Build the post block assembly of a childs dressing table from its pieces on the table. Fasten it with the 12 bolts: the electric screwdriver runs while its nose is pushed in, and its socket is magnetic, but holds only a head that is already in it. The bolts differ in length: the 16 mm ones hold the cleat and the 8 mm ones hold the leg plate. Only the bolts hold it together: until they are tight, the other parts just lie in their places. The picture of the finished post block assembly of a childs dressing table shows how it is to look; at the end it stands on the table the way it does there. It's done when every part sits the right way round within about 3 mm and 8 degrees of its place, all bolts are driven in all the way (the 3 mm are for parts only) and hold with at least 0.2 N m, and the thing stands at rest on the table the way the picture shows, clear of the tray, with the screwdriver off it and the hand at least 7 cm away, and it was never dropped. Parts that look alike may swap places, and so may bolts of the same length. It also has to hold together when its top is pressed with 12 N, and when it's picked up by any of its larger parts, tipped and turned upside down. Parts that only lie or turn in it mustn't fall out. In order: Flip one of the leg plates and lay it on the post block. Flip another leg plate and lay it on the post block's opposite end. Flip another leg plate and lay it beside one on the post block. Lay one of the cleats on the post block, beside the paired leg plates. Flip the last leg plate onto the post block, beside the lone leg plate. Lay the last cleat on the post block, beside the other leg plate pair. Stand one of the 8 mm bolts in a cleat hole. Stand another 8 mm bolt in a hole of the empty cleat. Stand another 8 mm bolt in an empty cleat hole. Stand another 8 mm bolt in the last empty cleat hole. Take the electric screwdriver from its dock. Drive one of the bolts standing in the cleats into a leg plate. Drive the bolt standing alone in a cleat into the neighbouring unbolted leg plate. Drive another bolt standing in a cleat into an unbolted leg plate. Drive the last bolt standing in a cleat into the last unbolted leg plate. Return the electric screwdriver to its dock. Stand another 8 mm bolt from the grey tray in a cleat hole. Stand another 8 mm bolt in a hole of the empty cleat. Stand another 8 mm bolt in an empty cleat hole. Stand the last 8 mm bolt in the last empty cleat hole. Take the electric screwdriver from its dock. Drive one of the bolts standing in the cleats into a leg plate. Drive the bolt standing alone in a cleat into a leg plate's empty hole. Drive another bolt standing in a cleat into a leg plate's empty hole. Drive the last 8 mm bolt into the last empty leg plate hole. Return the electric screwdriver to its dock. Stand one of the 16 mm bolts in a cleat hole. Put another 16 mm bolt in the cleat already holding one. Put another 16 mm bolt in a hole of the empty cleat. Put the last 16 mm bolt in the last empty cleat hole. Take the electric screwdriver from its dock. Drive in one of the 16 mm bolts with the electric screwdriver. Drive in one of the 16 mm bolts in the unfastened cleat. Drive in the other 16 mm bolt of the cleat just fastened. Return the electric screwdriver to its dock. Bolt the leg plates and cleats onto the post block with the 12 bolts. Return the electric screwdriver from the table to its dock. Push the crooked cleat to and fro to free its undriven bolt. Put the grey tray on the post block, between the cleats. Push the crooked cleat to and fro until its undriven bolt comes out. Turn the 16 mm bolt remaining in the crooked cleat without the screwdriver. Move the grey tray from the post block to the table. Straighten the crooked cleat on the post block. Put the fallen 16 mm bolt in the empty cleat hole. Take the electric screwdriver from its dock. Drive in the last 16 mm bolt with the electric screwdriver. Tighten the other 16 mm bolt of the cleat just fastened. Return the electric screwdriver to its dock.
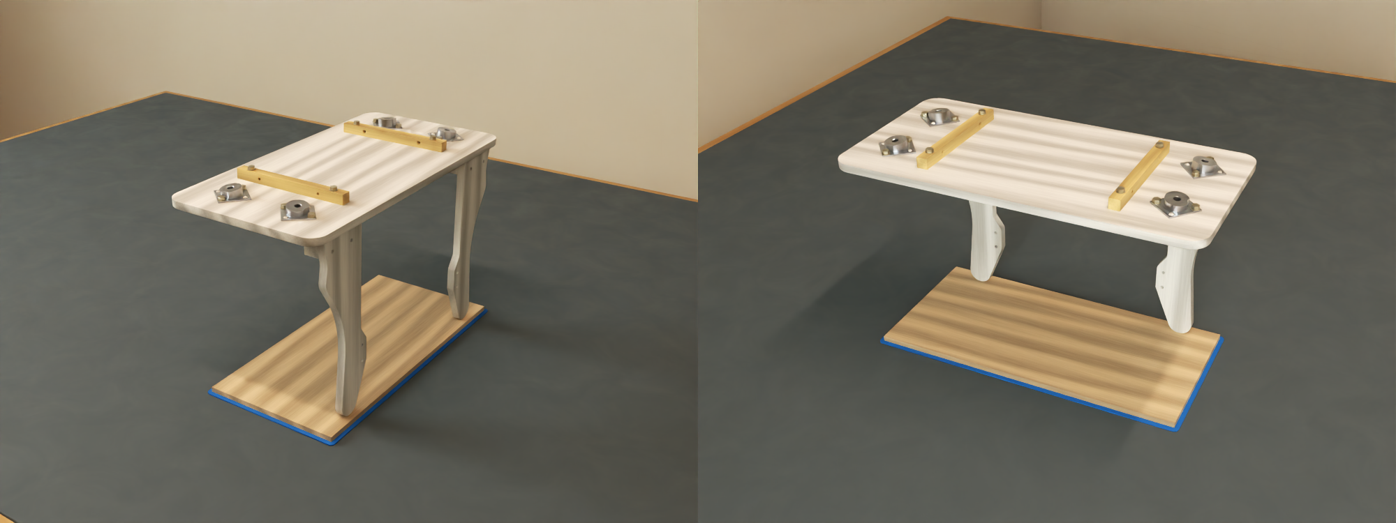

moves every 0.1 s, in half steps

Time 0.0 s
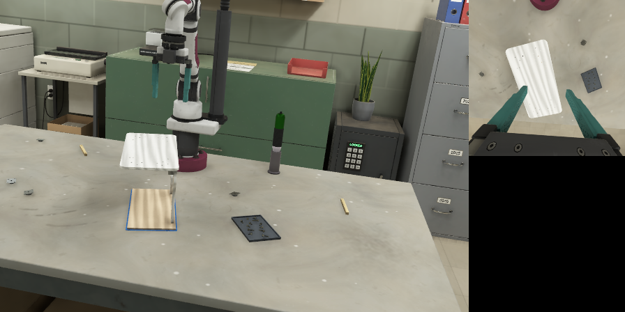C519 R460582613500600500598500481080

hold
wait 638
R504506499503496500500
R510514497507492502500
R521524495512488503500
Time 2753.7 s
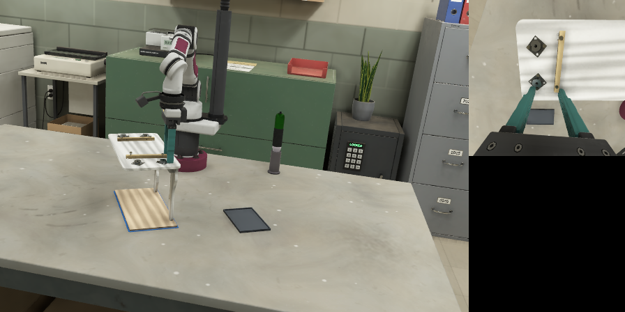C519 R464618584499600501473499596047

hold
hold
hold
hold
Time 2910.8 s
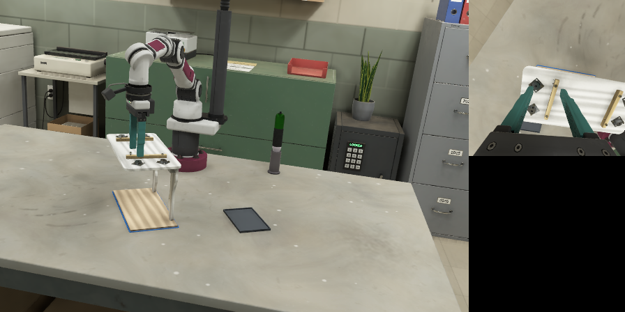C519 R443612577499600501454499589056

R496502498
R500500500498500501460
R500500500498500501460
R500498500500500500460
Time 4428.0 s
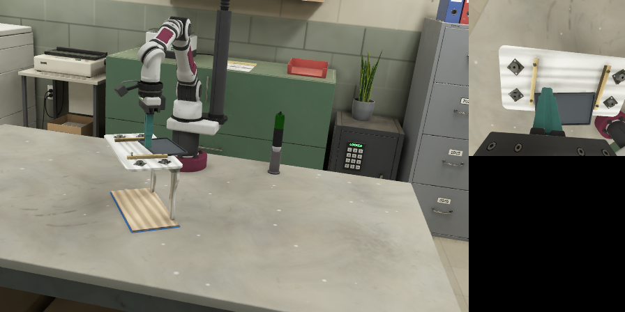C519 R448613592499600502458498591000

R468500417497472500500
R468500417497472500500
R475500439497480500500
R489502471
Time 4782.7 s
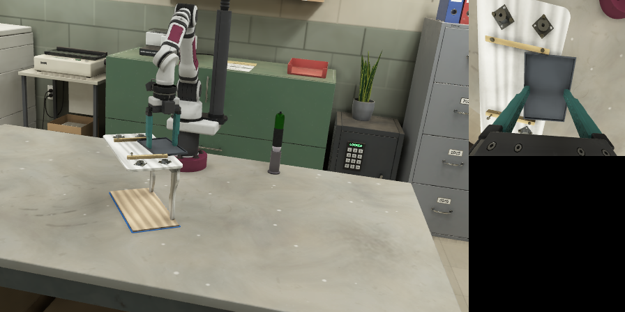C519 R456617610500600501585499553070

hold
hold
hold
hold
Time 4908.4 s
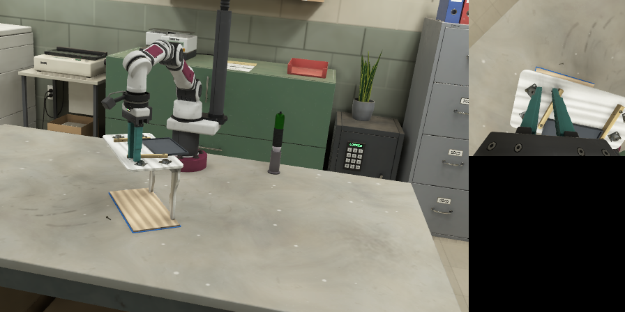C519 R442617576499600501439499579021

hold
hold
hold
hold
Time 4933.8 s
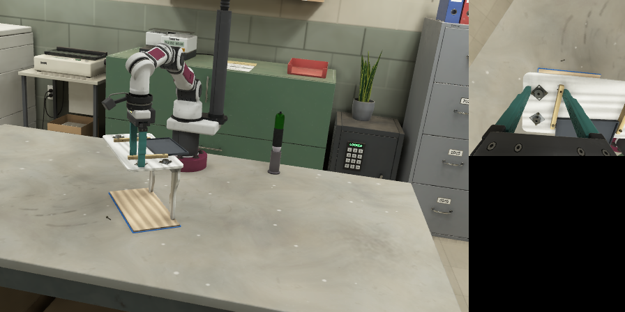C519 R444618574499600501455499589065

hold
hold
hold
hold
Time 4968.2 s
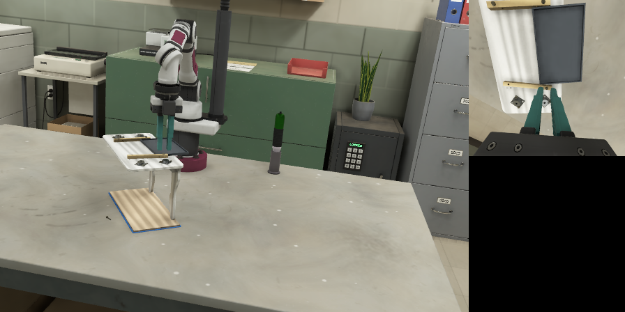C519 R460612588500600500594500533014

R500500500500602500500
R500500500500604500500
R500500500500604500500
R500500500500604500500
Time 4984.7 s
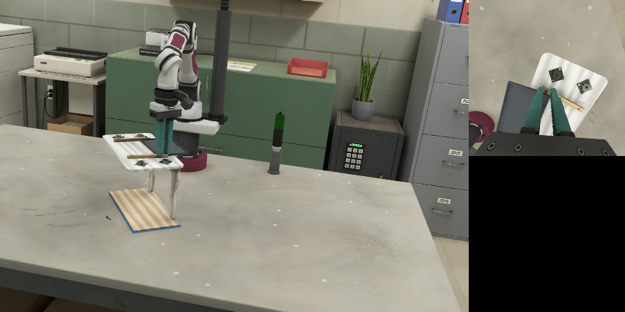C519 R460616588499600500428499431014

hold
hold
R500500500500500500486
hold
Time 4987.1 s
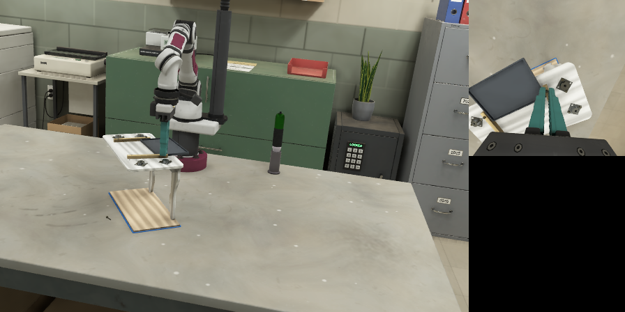C519 R460616588499600500494500400006

R499500498500394500500
R499500498500394500500
R499500498500394500500
R499500498498394501500
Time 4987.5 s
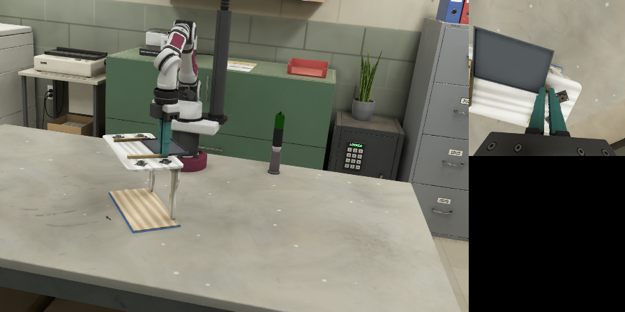C519 R460616589500600500571500430006

R500500500498394501500
R500500500498394501500
R500500500501412502500
R499500498501454502500
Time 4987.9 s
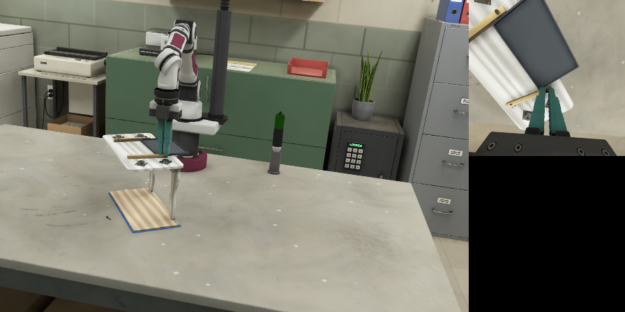C519 R460616588500600501599500489006

R499500498500486500500
hold
hold
hold
hold
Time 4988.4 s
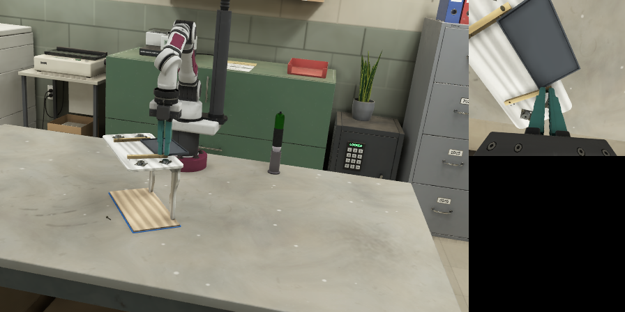C519 R460616588500600501600500491006

hold
hold
R500500500498478501500
R497500500498438501500
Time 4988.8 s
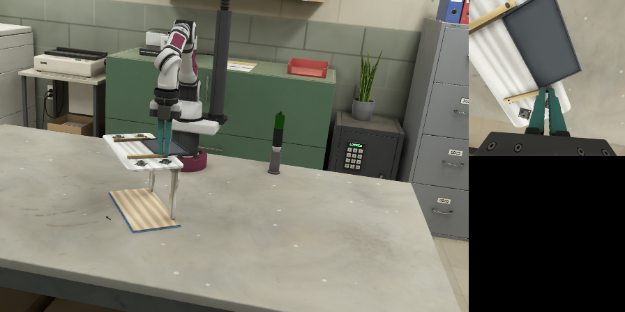C519 R460616588500600500600500503006

R499500498500408500500
R499500498500398500500
R500500500498396501500
R500500500500396503500
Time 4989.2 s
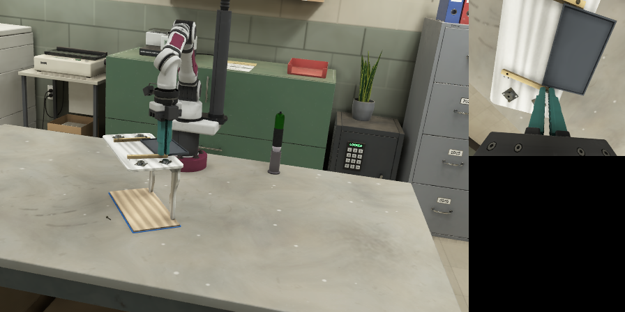C519 R460616588500600500578500563006

R498500501501396502500
R498500501500394500500
R500500500500394500500
R500500500501396502500
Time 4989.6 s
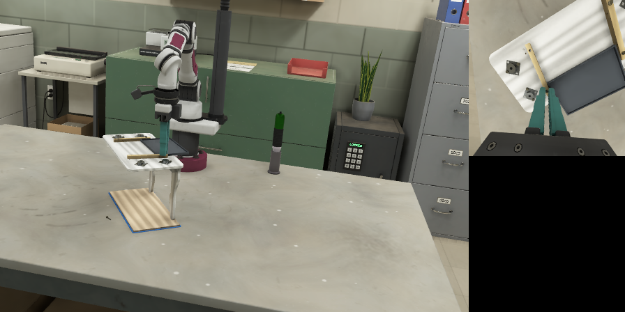C519 R460616588499600501503499600006

R500500500500396500500
R500500500500396500500
R500500500500418500500
R500500500500458500500
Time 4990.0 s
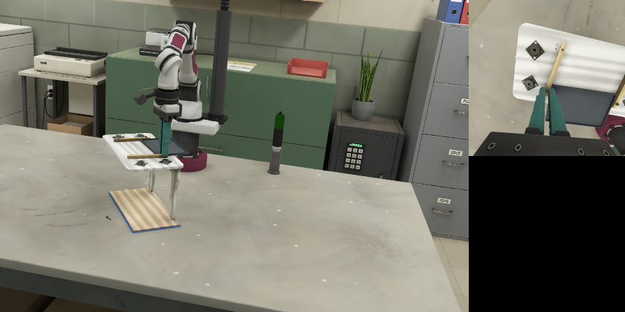C519 R460616588499600501443498582006

hold
hold
hold
hold
hold
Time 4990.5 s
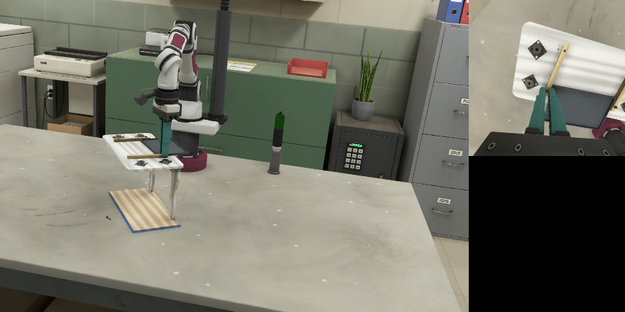C519 R460616588499600501442499581006

hold
R500500500500500500514
R500500500500500500508
hold
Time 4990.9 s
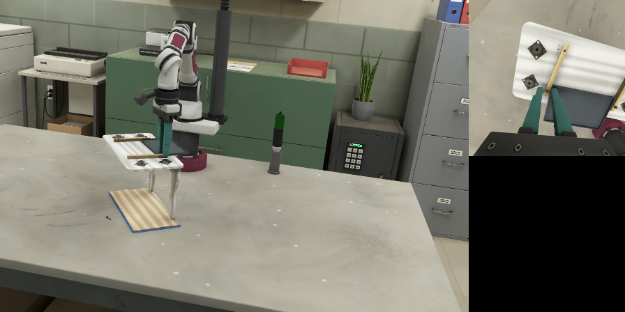C519 R460616588499600501442499581017

hold
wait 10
R500498500
R500496500
R500490500
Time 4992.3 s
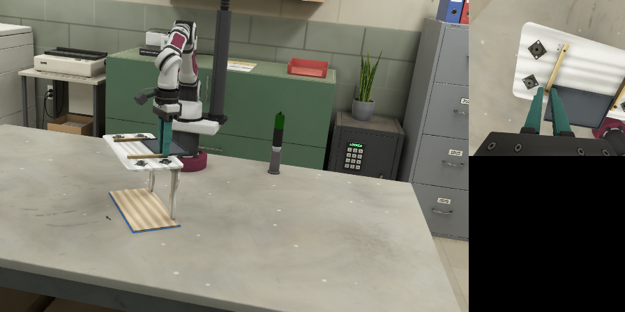C519 R460615588499600501442499581014

R500486500
R500486500
R500490500
R500492500
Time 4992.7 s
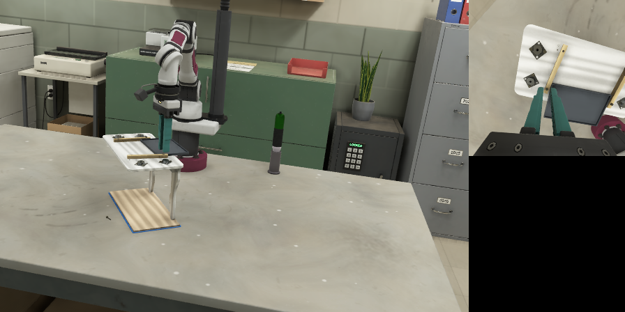C519 R460613588499600501442499581014

hold
hold
hold
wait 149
R500502500
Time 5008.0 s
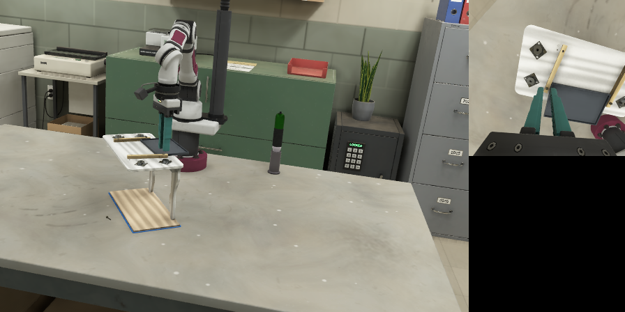C519 R460612588499600501442499581014

hold
R500502503
R500502500500524500500
R500502500500568500500
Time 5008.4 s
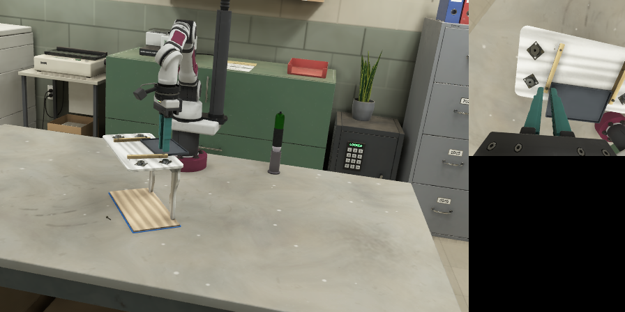C519 R460613588499600501447499585014

R500502500500600500540
R499500498500610500540
R499498498500612500540
R498498501500612500540
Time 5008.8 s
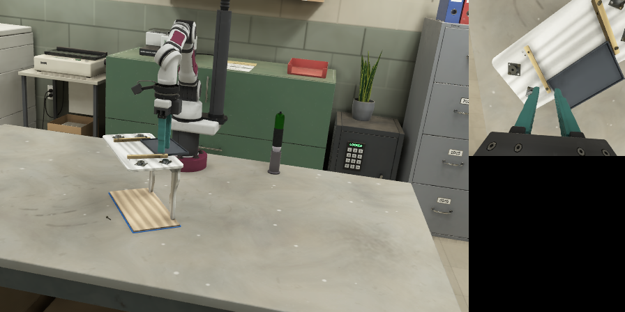C519 R460613588500600501530499596038

R498500501500612500529
R500502500500612500500
R498500521500592500500
R495500564500550500500
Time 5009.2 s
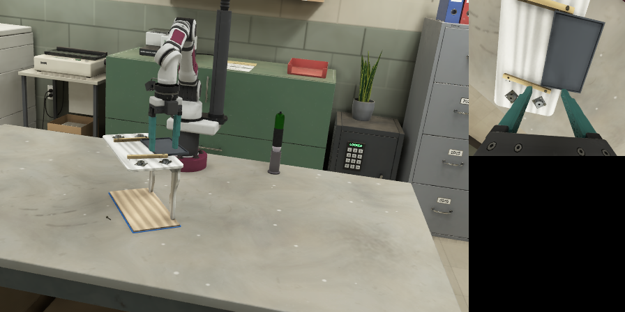C519 R460613590500600500582500557060

R492498596500520500500
R490496607502510499500
R492494583503506500500
R497496542
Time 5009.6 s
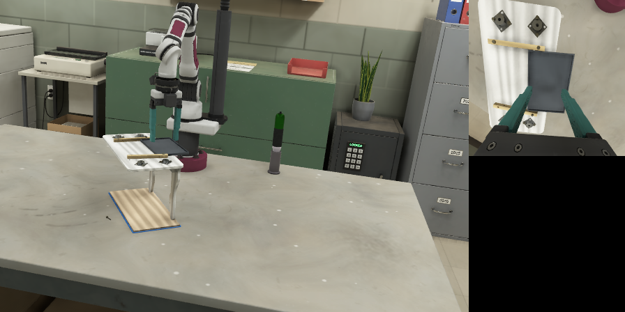C519 R457612610500600499588500547060

R500504513
R500516503
R498520501
R498518501
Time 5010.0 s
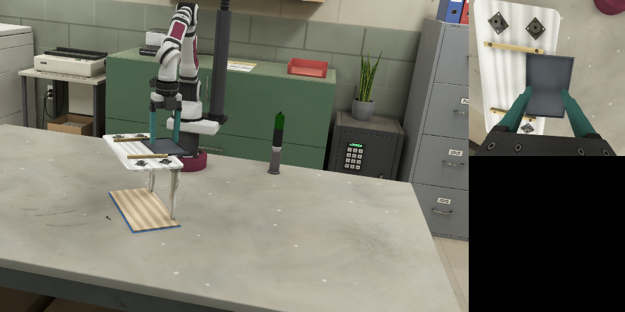C519 R457615611500600500588500548060

R500516500
R502512499
R502508499
hold
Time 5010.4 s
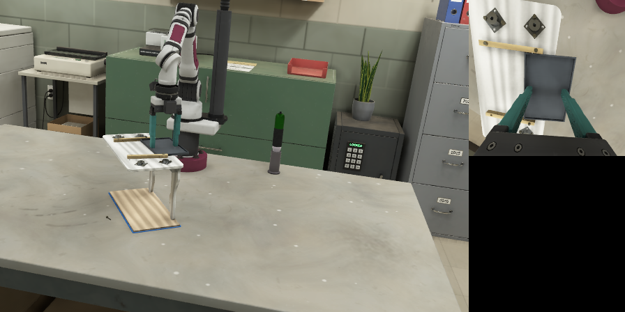C519 R457617610500600501588500548060

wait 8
R500502500
hold
R500502500500500500520
hold
hold
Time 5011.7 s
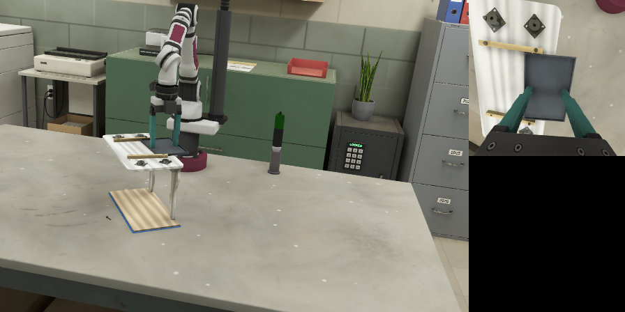C519 R457617610500600501588500548060

hold
hold
hold
hold
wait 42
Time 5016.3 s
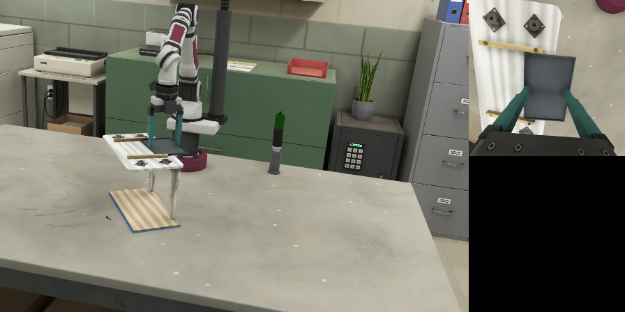C519 R457617610500600501588500548070

hold
hold
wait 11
R502502499
R503500500
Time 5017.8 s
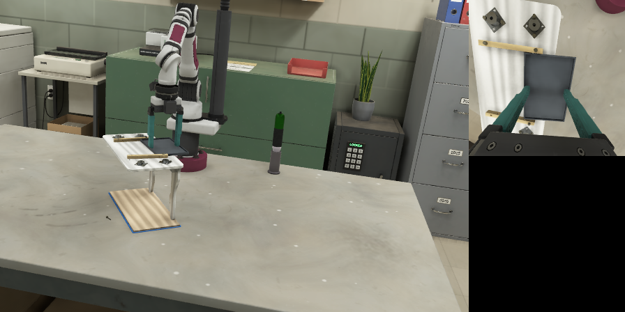C519 R457617610500600501588500548070

R504498502
R504496502
R504492502
R503488500
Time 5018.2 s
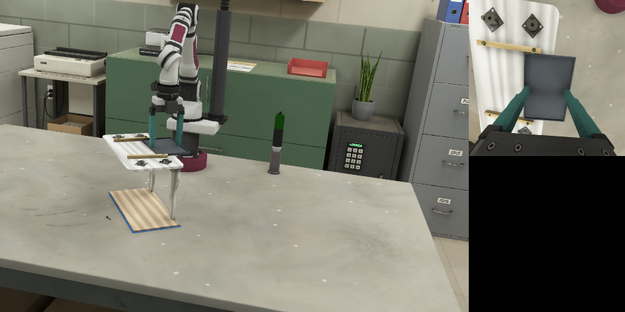C519 R458617611500600501588500548070

R502484499
R500482500
R501482502
R500486500
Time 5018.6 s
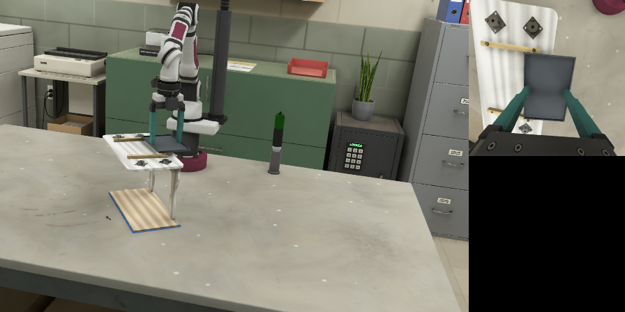C519 R458615611500600501588500548070

R500490500
R500492500
hold
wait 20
R503494500
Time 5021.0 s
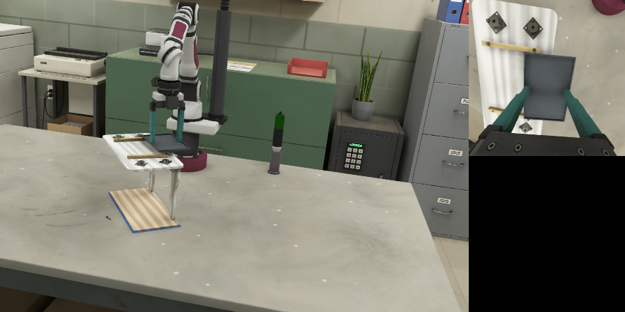C519 R458614611500600501588500548070

R506494501
R512494499
R519492498500502500500
R528492501
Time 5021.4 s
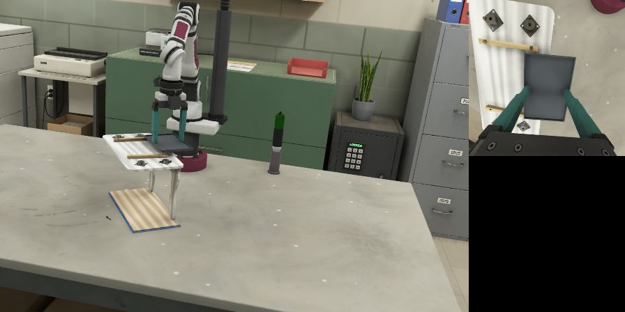C519 R461614611500600501588500547070

R538490501500502500500
R548490501
R554490499499502498500
R559490499499504498500
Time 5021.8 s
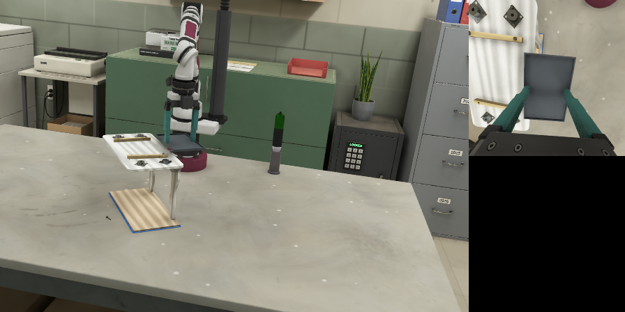C519 R469613611499600500589500546070

R562488499
R560490500502502499500
R559494499502502499500
R556502498
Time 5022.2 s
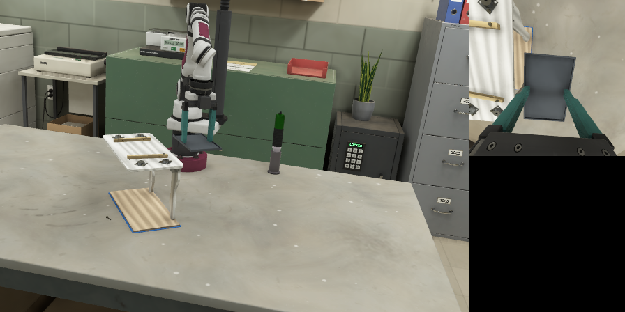C519 R483612611499600501590500544070

R555512497499502498500
R551522492499504498500
R547530490
R543536488
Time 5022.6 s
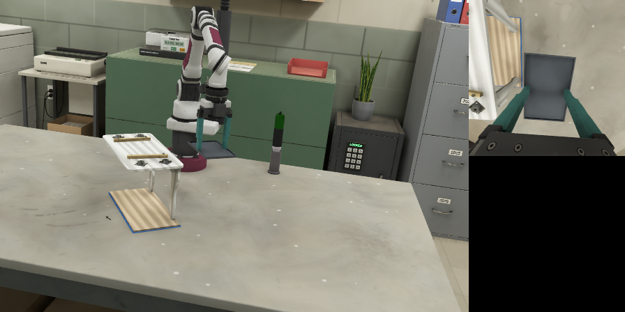C519 R493616610500600500591500542070

R540544487502502499500
R538548487
R539550486499502498500
R539550486499504498500
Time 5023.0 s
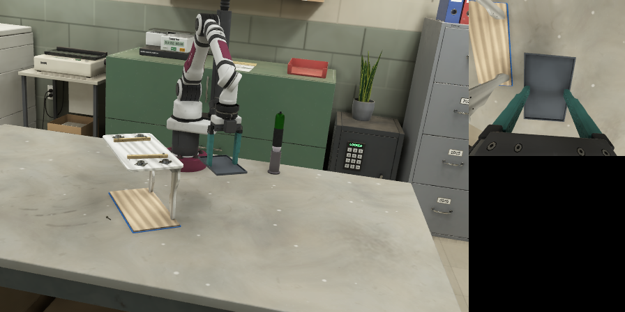C519 R502628607500600500591500541070

R542552486
R541552485500502500500
R541552485
R538552481500502500500
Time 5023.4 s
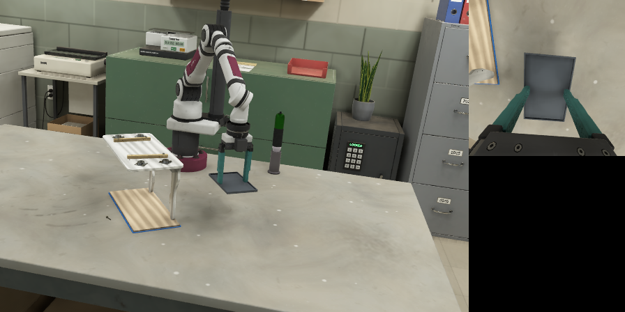C519 R511640604500600501592500539070

R538550481
R535548484499502498500
R532548489499502498500
R526546491
